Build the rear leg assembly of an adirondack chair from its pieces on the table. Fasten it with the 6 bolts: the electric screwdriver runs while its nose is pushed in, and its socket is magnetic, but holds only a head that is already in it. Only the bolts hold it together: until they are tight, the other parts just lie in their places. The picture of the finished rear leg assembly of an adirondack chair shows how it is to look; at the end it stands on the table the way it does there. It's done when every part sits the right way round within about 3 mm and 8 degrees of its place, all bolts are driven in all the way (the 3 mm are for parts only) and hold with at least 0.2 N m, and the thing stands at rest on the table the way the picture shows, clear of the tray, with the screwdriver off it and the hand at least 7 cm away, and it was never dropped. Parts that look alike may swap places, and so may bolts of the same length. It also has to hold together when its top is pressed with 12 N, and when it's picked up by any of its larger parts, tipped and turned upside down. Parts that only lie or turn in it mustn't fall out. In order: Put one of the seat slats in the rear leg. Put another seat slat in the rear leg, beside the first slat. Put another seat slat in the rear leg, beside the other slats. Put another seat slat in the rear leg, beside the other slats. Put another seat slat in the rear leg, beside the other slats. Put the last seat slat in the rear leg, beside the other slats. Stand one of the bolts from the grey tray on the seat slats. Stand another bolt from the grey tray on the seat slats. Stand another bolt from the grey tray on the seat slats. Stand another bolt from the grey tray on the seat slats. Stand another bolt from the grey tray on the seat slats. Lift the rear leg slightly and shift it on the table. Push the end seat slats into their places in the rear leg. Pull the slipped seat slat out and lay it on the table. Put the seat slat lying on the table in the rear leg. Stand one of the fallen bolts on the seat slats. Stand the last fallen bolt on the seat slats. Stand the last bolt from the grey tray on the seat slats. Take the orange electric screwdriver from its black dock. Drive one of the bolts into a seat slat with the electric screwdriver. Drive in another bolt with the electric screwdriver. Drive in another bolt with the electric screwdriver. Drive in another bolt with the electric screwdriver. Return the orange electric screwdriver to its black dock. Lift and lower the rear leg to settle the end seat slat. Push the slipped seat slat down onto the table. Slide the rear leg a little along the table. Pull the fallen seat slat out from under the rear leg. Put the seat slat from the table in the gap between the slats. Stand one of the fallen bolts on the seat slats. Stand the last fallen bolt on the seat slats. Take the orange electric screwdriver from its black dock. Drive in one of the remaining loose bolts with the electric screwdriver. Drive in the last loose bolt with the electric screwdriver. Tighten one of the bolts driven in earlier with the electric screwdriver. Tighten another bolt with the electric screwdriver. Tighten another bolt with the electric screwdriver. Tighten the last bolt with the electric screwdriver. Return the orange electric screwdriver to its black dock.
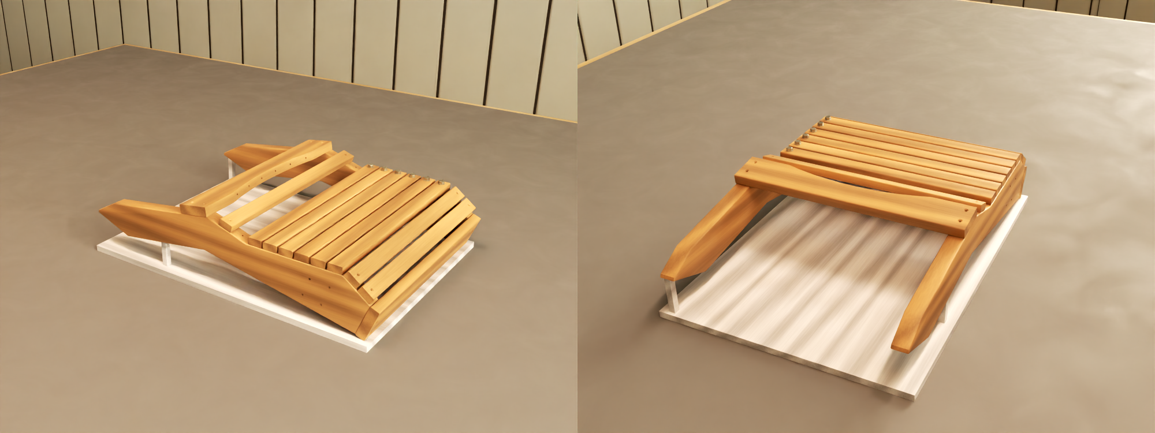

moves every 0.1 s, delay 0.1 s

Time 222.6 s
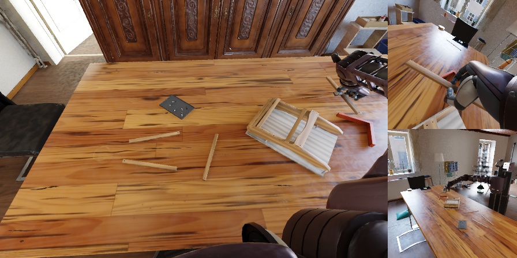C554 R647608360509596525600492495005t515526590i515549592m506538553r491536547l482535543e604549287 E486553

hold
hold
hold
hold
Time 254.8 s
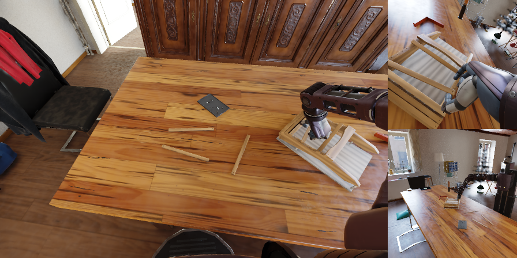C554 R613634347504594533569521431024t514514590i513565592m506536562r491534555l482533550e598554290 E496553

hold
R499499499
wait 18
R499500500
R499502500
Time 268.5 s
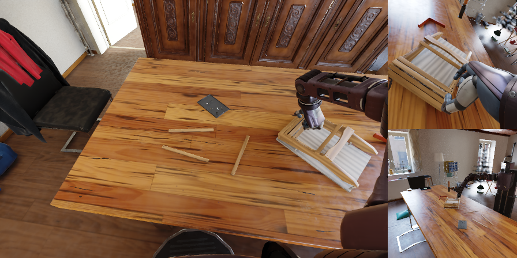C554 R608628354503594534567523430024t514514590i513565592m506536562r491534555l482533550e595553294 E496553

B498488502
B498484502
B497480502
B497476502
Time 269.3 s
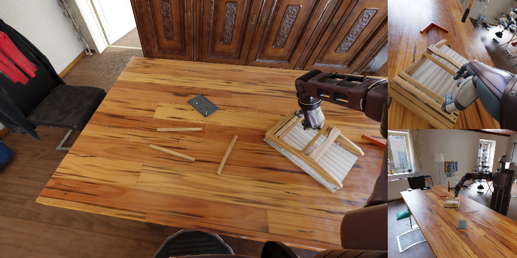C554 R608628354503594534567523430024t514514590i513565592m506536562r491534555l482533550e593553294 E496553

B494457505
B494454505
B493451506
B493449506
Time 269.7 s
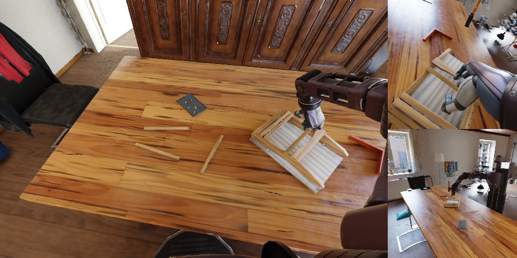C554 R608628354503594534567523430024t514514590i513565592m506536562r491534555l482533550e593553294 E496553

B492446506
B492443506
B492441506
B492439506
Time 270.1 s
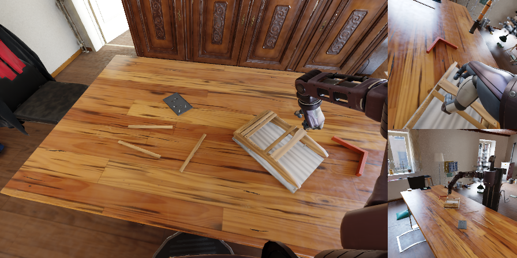C554 R608628354503594534567523430024t514514590i513565592m506536562r491534555l482533550e592553294 E496553

R499499499 B492437507
B491435507
B491434507
B491433507
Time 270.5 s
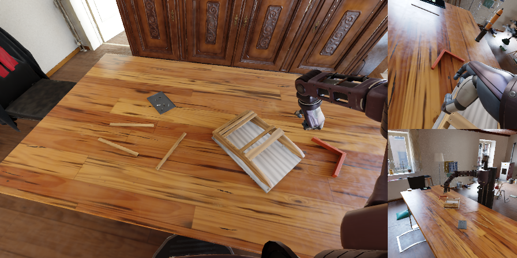C554 R608628354503594534567523430024t514514590i513565592m506536562r491534555l482533550e592553294 E496553

B491432507
B491432507
B491433507
B491432508
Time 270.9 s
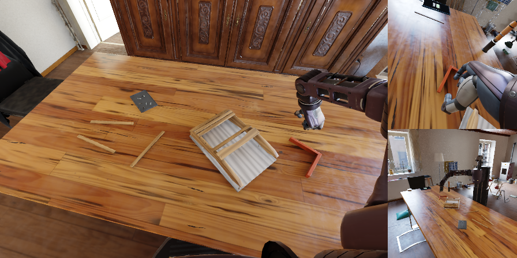C554 R607628354503594534567523430024t514514590i513565592m506536562r491534555l482533550e591553294 E496553

B491433508
B491433507
B491434507
B491435507
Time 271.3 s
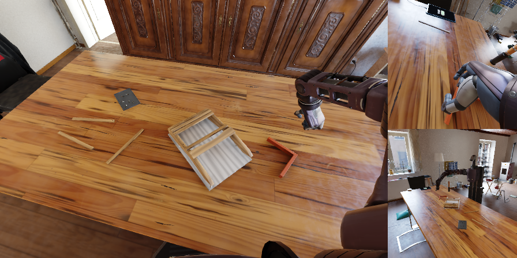C554 R607628354503594534567523430024t514514590i513565592m506536562r491534555l482533550e591553294 E496553

B492437507
B492438506
B492441506
B492442506
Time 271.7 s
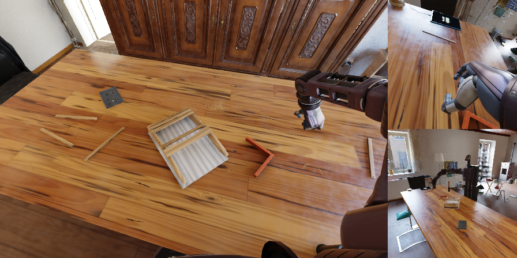C554 R607628354503594534567523430024t514514590i513565592m506536562r491534555l482533550e592553294 E496553

B492444506
B493447506
B493450506
B494453505
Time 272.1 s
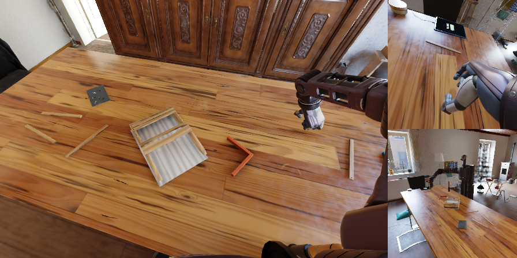C554 R607628354503594534567523430024t514514590i513565592m506536562r491534555l482533550e592553294 E496553

B494456505
B495459504
B495463504
B495467503
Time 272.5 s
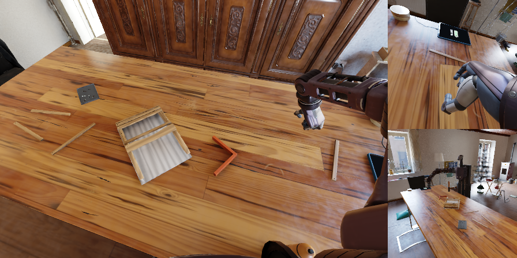C554 R607628354503594534567523430024t514514590i513565592m506536562r491534555l482533550e593553294 E496553

B496471503
B496474503
B497478503
B498483502
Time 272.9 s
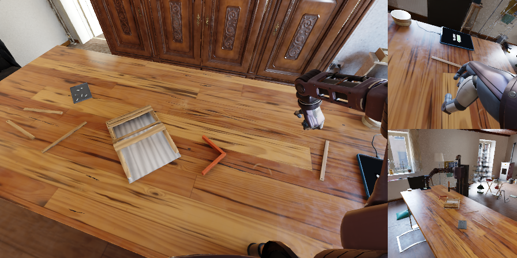C554 R607628354503594534567523430024t514514590i513565592m506536562r491534555l482533550e594553294 E496553

B498487501
B498491501
B499495501
hold
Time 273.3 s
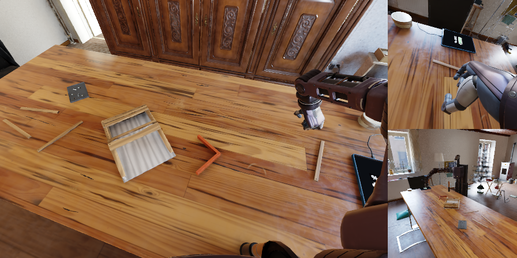C554 R607628354503594534567523430024t514514590i513565592m506536562r491534555l482533550e594553294 E496553

hold
hold
hold
hold
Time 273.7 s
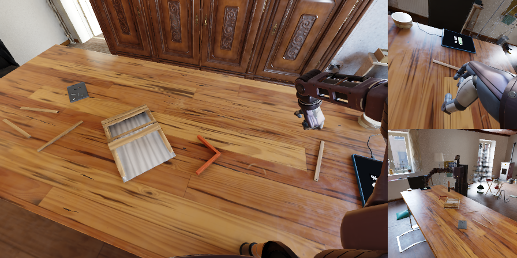C554 R607628354503594534567523430024t514514590i513565592m506536562r491534555l482533550e595553294 E496553

hold
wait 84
Rt500504501i500495500
R500499498t500504500
R501500497500499499500t500504500i500495500
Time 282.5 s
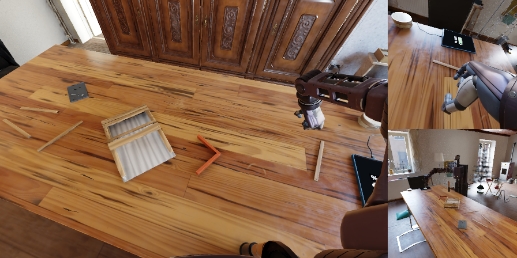C554 R607628354503594534567523430023t514515590i513564592m506536562r491534555l482533550e595553294 E496553

R506504492498498498500i500495500
R511509487497496497500i500497500
R518515480495494495500t500502500
R524518475494493493500t501503500
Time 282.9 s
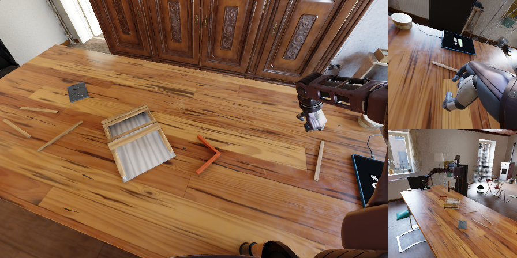C554 R610629351504595532570520431016t514519590i514558592m506536562r491534555l482533550e596553293 E496553

R528520472493492492500t501502499i501496498m500500499
R530521472493492492500t501507497i502491496m500500498r500500498l500500498
R529523472493491491500t501511496i502488494m500500497
R528522472494492491500t500500501i499503501m500500501r500500501l500499500
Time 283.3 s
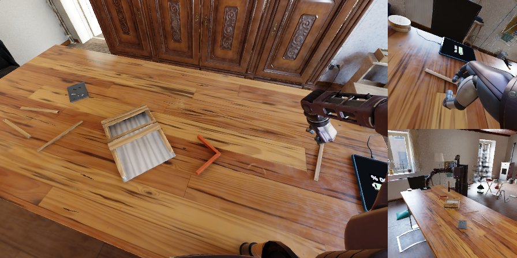C554 R620638341510596524578507438011t514522590i515554590m506536562r491534555l482533550e600556289 E496553

R523523474495492492500l500500501
R518523478495494494500e506518489
R511524485497496496500
R506523491
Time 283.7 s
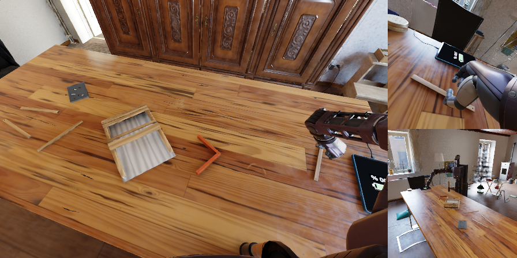C554 R630647331518597518584495446011t514523590i514556591m506536562r491534556l482533550e602561285 E496553

R501519497500499499500
R499516499
R498510500e495511501
hold
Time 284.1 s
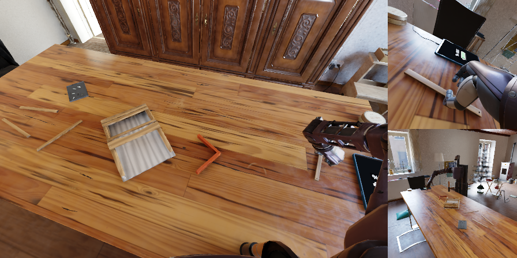C554 R632654329519597517585492448012t514522590i514557591m506536562r491534556l482533550e601566285 E496553

R499500499
hold
hold
hold
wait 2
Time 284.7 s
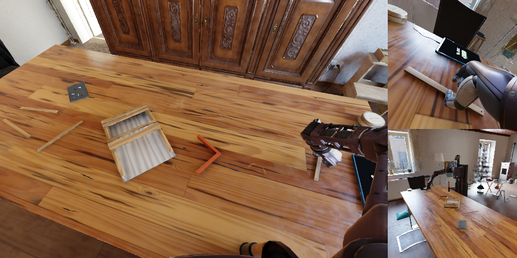C554 R632656329519597517585492448012t514522590i514557591m506536562r491534556l482533550e600569285 E496553

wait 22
R499501500
R499503500500501500500
R499507501
R498510501500501500500
R498510501
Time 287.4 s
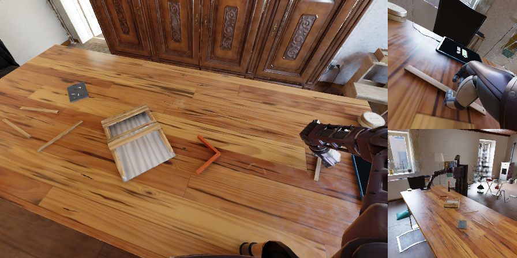C554 R632658330520597517585492447012t514522590i514557591m506536562r491534556l482533550e599570286 E496553

R499509500
R500506500
R500504499
hold
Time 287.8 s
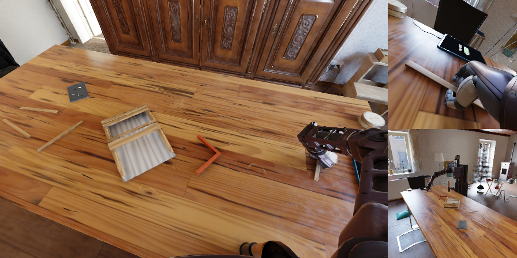C554 R632662330520597517584492447012t514522590i514557591m506536562r491534556l482533550e597574287 E496553

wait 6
R499500499
hold
R499501499
hold
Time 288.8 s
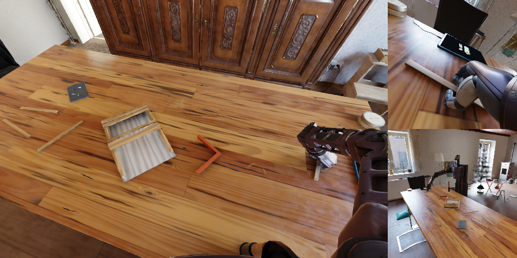C554 R632663330520597517584492447012t514522590i514557591m506536562r491534556l482533550e597574287 E496553

R499501499
hold
Rt500505500i501496500
R499500500
Ri501496500
Ri500496500
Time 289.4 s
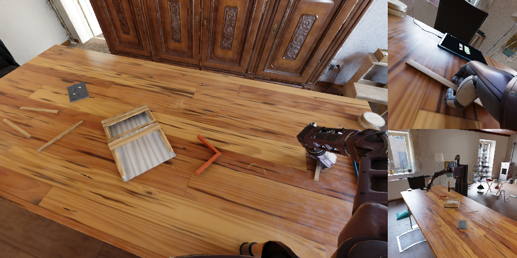C554 R632663330519597517584492447007t515526590i515553591m506536562r491534556l482533550e597575287 E496553

Ri500496501
Ri500496500
Rt500499500i500499500
Rt500502499i500497498m500500498r500500498l500500499
Rt500505498i501495497m500500497l500500498
R499500499r500500497l501500498
Rt500507498i501494498m500500497l501500498
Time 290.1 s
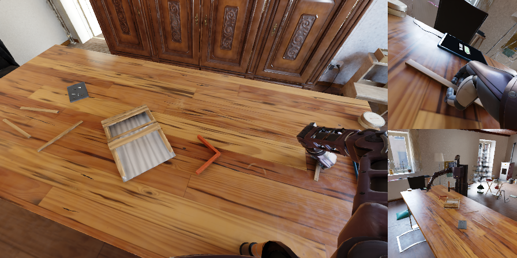C554 R632663330520597517584492447004t515527590i515550591m506536560r491534554l482533548e596575287 E496553

R499500499m500500497r500500498l501500498
Ri501494497r500500498
Ri501493497m500500497r500500498l500500498
Rr500500498l500500498
Rm500500497r500500498
Rr500500498l500500498
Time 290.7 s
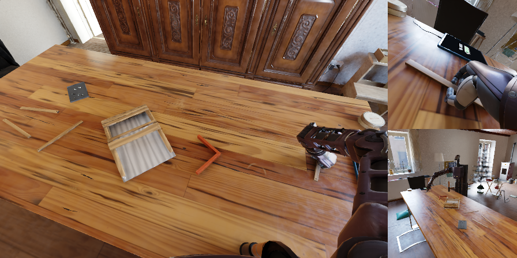C554 R632663330520597517584492447004t515527590i515550592m506536556r492534550l482533545e596575287 E496553

Rr500501498l500501499
Rm500501499l500501499
Rr500501498
Rm500501499l500501499
Rr500501499
hold
Rr500501499
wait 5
R499499499
R499497499
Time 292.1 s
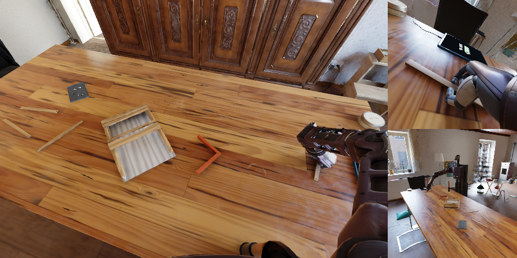C554 R632663330520597517584492447004t515527590i515550592m506538553r492536547l482535543e596575287 E496553

R499489499
R499477500t501507497
R500464500
R500456500
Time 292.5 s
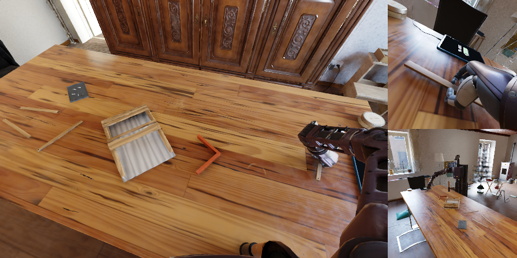C554 R632659330520597517584492447004t514527590i515549592m506538553r492536547l482535543e599572286 E496553

R500453499500501500500
R499452499
R499452499e513472487
R498453499e508465492
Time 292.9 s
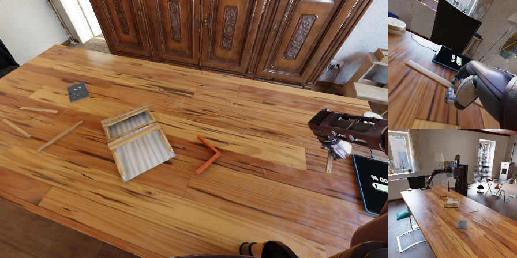C554 R632641330520597517584492446004t515527590i515549592m506538553r492536547l482535543e606561280 E496553

R498457499e503463497
R498462499e500465499
R499475499
R500486500
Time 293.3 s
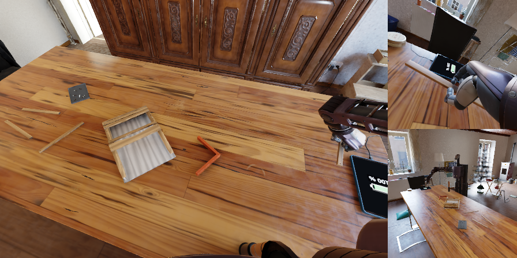C554 R631629330520597517584492446004t515527590i515549592m506538553r492536547l482535543e608552278 E496553

R500495500
R500497500
hold
hold
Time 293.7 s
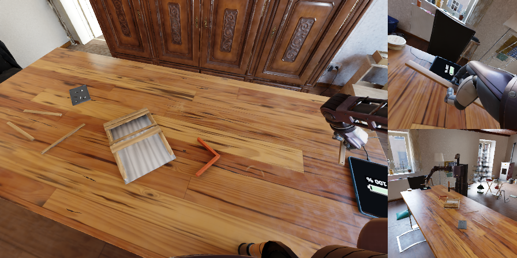C554 R632627330520597517584492446004t515527590i515549592m506538553r492536547l482535543e608550277 E496553

hold
Re498496502
R499495500
R499488500e499487502
R499482499e500482500
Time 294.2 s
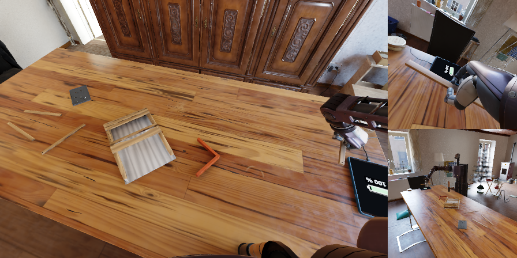C554 R632626330520597517584492446004t515527590i515549592m506538553r492536547l482535543e608550278 E496553

R499475499e499474501
R498471499e500471501
R498466499e500466500
R499463500e500464500
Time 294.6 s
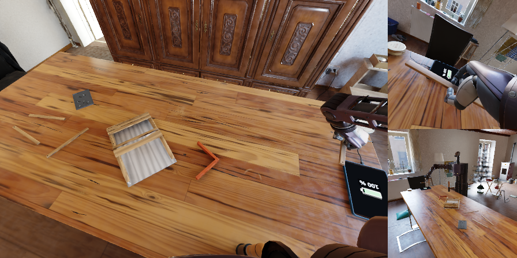C554 R632626330520597517584492446004t515527590i515549592m506538553r492536547l482535543e608550278 E496553

R499461500e500462500
R499462500e500463501
R499463499e500464501
R499467499e501467501
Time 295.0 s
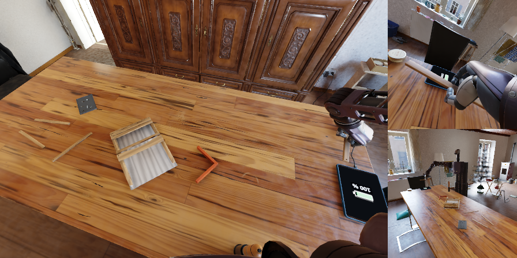C554 R632621330520597517584492446004t515527590i515549592m506538553r492536547l482535543e607546278 E496553

R499472499e501472501
R499479499e501478501
R499485499
Re501492501
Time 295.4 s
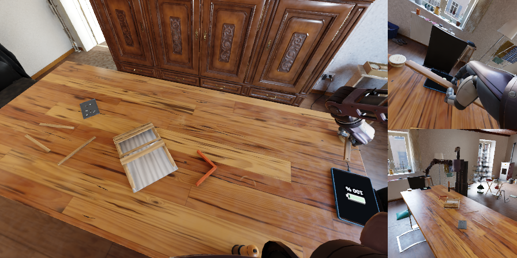C554 R632621330520597517584492446004t515527590i515549592m506538553r492536547l482535543e607545278 E496553

hold
hold
hold
hold
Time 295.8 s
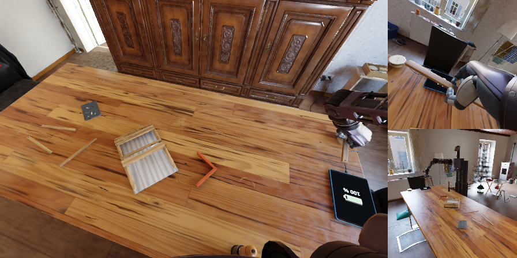C554 R632623330520597517584492446004t515527590i515549592m506538553r492536547l482535543e607546278 E496553

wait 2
B502504500
B504510501
B507517502
B510523502
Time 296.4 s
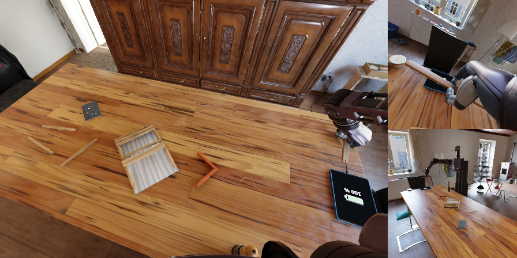C554 R631623330519597517584492446004t515527590i515549592m506538553r492536547l482535543e606546278 E496553

B513529502
B515534503
B517540504
B519545504
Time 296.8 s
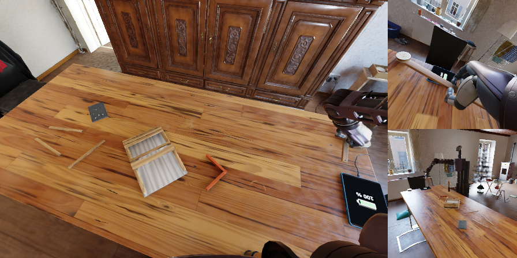C554 R631623330520597517584492446004t515527590i515549592m506538553r492536547l482535543e607546278 E496553

B521550505
B523554505
B525559506
R499499500 B527563506
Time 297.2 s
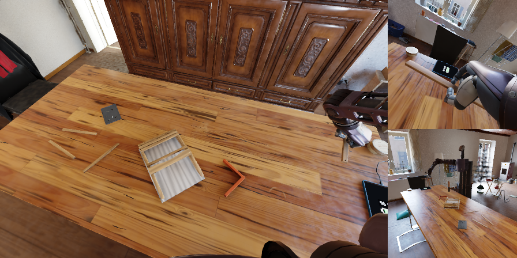C554 R631623330520597517584492446004t515527590i515549592m506538553r492536547l482535543e607546278 E496553

B528565506
B529567506
B529569506
B530570506
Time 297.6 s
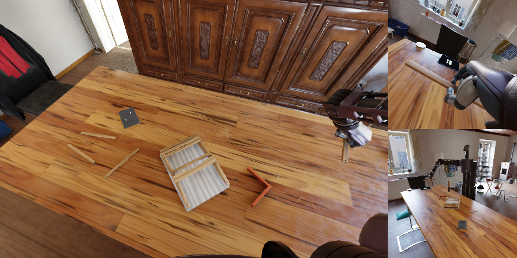C554 R631623330520597517584492446004t515527590i515549592m506538553r492536547l482535543e607546278 E496553

B530571506
B530570507
B530570507
B530570507
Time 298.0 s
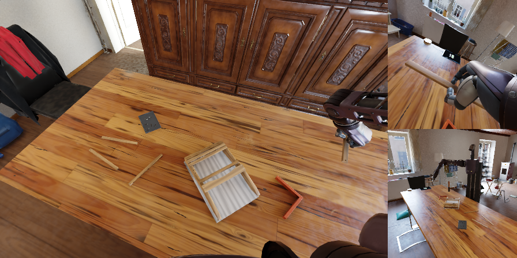C554 R632623330520597517584492446004t515527590i515549592m506538553r492536547l482535543e608546278 E496553

B528567506
B527564506
B527562505
B525558505
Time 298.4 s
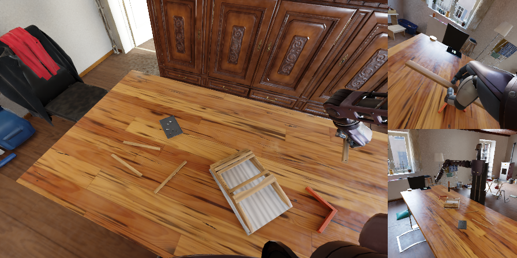C554 R632623330520597517584492446004t515527590i515549592m506538553r492536547l482535543e608546278 E496553

B524556505
B521550505
B520546504
B518541504
